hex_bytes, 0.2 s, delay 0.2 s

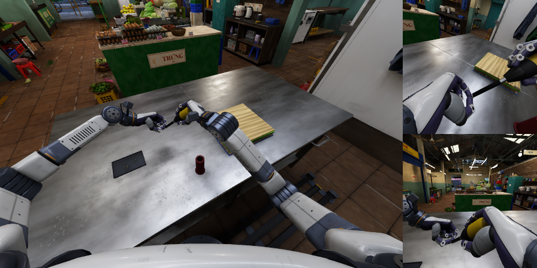R -90 370 429, -71 66 23, -9 -41 91, 27, tips 15 23 124, 23 65 125, 5 66 125, -10 43 56, -22 42 51. L -176 469 455, 71 66 -25, -28 -6 -96, 0, tips 17 -41 106, 19 -53 108, 7 -45 64, -10 -42 57, -22 -41 52. Base. Head 0 48. Camera 598, 0 74 67, 100 0 0

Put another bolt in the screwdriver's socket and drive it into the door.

7FF7F9801800800800E0C8008008008008008008008008008008008008008008007F5814808800800800FFF800800800800800800800800800800800800800800800800800800800800
